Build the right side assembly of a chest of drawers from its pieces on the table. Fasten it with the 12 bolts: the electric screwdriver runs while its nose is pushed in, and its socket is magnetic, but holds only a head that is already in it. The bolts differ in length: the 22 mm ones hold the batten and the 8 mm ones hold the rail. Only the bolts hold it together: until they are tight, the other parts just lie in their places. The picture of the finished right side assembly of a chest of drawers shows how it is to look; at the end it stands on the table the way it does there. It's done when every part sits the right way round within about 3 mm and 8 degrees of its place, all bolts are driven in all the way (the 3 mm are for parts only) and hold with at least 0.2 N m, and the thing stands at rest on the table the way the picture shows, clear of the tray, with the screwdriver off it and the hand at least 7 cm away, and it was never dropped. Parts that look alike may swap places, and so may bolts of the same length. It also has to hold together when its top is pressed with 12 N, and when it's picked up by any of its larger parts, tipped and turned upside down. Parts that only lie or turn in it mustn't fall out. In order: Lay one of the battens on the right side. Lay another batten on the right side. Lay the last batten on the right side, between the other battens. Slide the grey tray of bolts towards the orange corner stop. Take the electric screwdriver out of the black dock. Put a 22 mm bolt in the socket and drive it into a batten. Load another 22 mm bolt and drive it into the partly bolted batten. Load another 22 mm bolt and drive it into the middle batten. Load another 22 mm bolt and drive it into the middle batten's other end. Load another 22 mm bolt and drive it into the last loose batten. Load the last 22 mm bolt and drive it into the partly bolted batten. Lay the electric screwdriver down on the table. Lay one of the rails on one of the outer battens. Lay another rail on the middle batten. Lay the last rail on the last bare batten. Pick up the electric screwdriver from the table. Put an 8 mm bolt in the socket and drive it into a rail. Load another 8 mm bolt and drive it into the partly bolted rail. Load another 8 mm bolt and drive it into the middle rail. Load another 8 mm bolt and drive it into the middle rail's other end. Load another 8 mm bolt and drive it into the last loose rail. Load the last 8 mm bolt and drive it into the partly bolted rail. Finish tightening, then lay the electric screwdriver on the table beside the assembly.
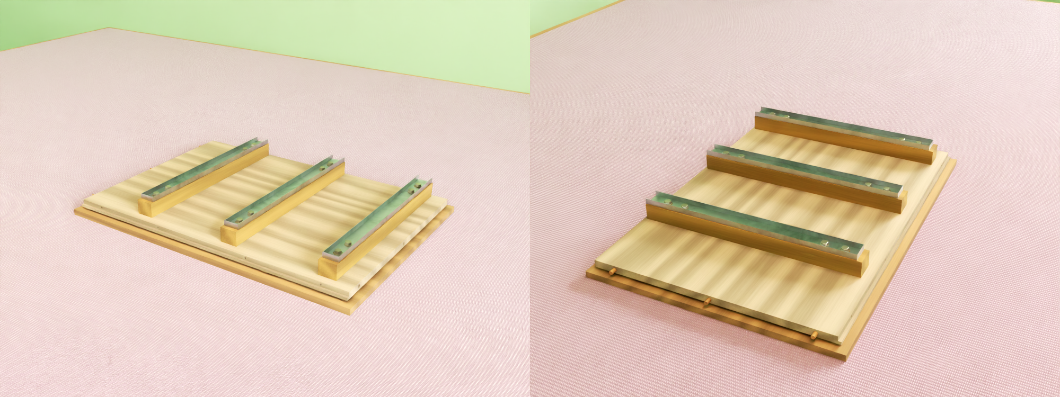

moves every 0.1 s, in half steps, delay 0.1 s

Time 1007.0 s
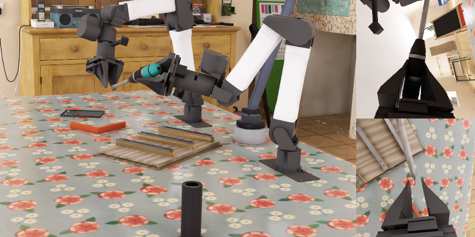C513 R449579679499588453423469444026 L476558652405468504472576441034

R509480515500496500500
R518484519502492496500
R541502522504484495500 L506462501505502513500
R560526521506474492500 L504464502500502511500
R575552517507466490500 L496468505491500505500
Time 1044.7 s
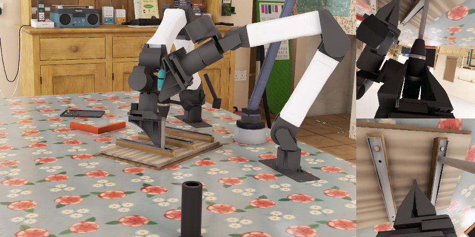C513 R487617653496597475464476410000 L488574639413547518480501402034

hold
L512520498
hold
L513522499
hold
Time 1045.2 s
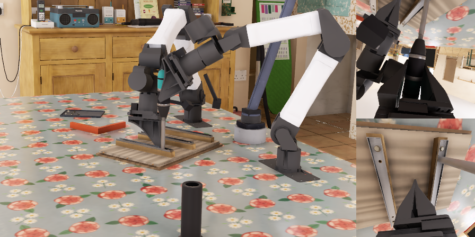C513 R487617653496597475464476410000 L488574639413547518480501402034

L512522498
L510522498
hold
L512524498
L512524498496500490500
L512526498
L512528497
L515530495497500488500
L516530494
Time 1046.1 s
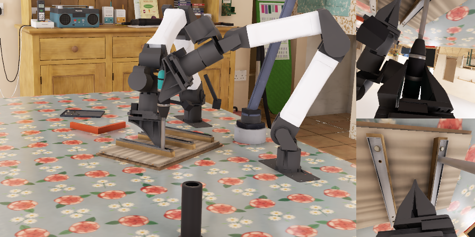C513 R487617653496597475464476410000 L488574639413547518480501402034

hold
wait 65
R495512513 L517524496
R494512515 L512512497496502494500
L503490499500502504500
L493470501501502513500
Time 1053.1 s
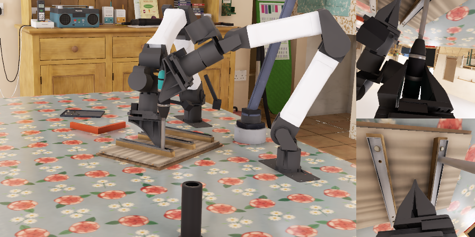C513 R486617653496597475464475410000 L488574639413546518480501402034

L488456502503502519500
L483448504504502521500
L483444504
L483446504
L483452504
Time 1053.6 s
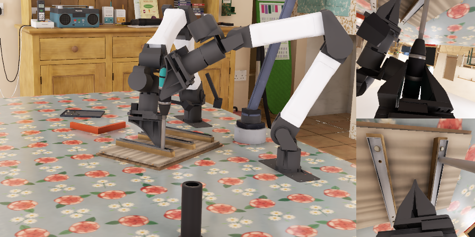C513 R486617653496597475464475410000 L489571638412543518480501402034

hold
hold
L490470504
hold
hold
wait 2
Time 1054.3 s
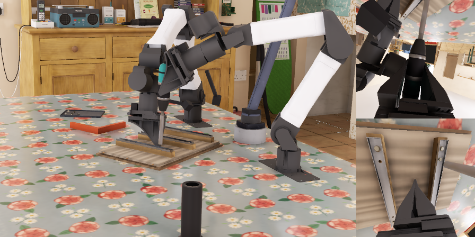C513 R486617653496597475464475410000 L488569638411541519480501402034

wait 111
R497512512 L490476504501502509500
R498506504504502502500 L494484504499502506500
R498498499500502500500 L494488504500502504500
R496486500 L489476506501502507500
R494474504500498500500 L480458511501504513500
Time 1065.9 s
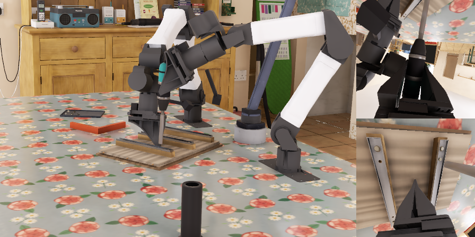C513 R486617653496597475464475410000 L488569638411542519480501402034

R482462512501492503500 L469436522500508522500
R468456525503484503500 L457428534496514529500
R446466546506472507500 L447438549490522533500
R430480568512460507500 L438448563484528539500
R420490586514448508500 L436454579481534544500
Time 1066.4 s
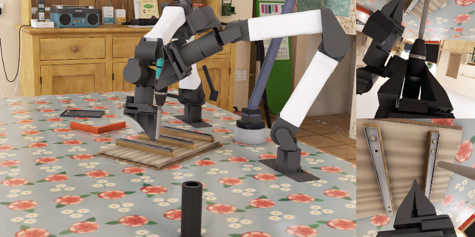C513 R481611654495596474467473409000 L486565642411540522475499403034

R418494596514440508500 L436452590480536548500
R419500604514434508500 L438450595480536552500
R420500612512430507500 L441448597481536555500
R418498615510428507500 L445446598482536558500
R420496616508428506500 L449446600482534558500
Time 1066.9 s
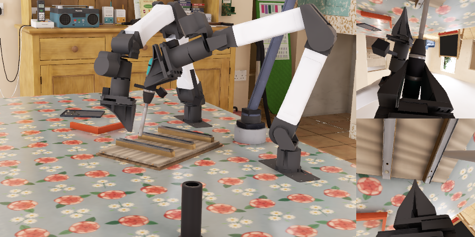C513 R463609669495598479493478403000 L478567657412532536457482412034

R421496614508428506500 L454444602483534560500
R421498614510428507500 L462442604485532561500
R423498615510428507500 L471444603487532562500
R424496618512428507500 L482444603489532563500
R427494621512428507500 L490442605492530564500
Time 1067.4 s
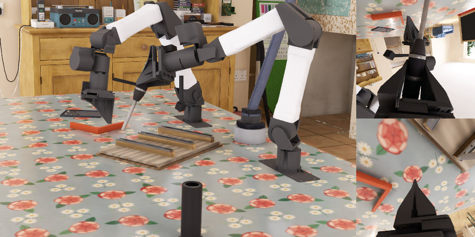C513 R446608690496598482527484405000 L473569675417520551445462426034

R430494623510428507500 L500436607493530567500
R432496625511428505500 L509434606495528568500
R432496625511428505500 L519432604497528568500
R433498626510428502500 L527434601499528569500
R434500629510428502514 L536438600499526569500
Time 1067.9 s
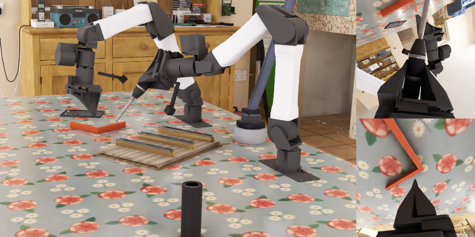C513 R431607712496599486559491419000 L475570695425507566443442442034

R436504629510428502506 L544436597503526571500
R438508630511428500507 L551434594504524571500
R436510629513428501500 L562432589509522571500
R434514630513428501506 L571432583509520571500
R434518630513430499500 L572430565512516568500
